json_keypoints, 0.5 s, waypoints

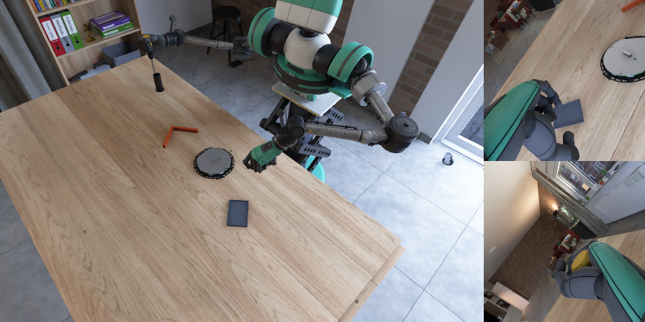R 433 -641 1051, 83 55 9, 54 -83 9, 0, tips 35 64 103, 20 38 68, 6 36 67, -9 33 63, -22 32 60. L 488 181 928, -2 0 -100, -85 53 1, 27, tips 17 -18 106, 17 -76 107, 6 -44 75, -10 -41 66, -21 -39 60. Base. Camera 1036 639 1774, -46 -47 -75, -72 69 1
{"right": {"points": [333.3, -707.2, 1039.8, 427.4, -632.8, 1050.3, 438.3, -649.5, 1052.0], "thumb": [35.1, 63.7, 102.8], "index": [19.9, 37.6, 67.6], "middle": [5.6, 36.4, 67.3], "ring": [-9.2, 32.6, 62.8], "little": [-22.1, 31.6, 59.6]}, "left": {"points": [489.6, 180.5, 1048.2, 468.0, 193.0, 928.5, 507.6, 168.4, 927.9], "thumb": [16.6, -18.2, 106.2], "index": [16.6, -75.7, 107.4], "middle": [5.9, -43.9, 74.7], "ring": [-10.1, -40.5, 66.1], "little": [-21.2, -39.0, 59.8]}, "base": [0.0, 0.0, 0.000]}

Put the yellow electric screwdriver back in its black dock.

{"right": {"points": [332.9, -707.4, 1033.4, 427.2, -633.2, 1043.4, 438.0, -649.9, 1045.1], "thumb": [34.4, 65.1, 102.0], "index": [20.2, 44.6, 56.6], "middle": [4.6, 44.4, 61.3], "ring": [-11.1, 43.6, 52.8], "little": [-21.1, 41.5, 49.3]}, "left": {"points": [489.4, 180.5, 1048.2, 467.9, 193.0, 928.5, 507.3, 168.5, 927.9], "thumb": [16.5, -18.0, 106.2], "index": [16.7, -75.8, 107.4], "middle": [5.9, -43.9, 74.6], "ring": [-9.9, -39.8, 65.8], "little": [-20.7, -38.8, 58.9]}, "base": [0.0, 0.3, 0.000]}
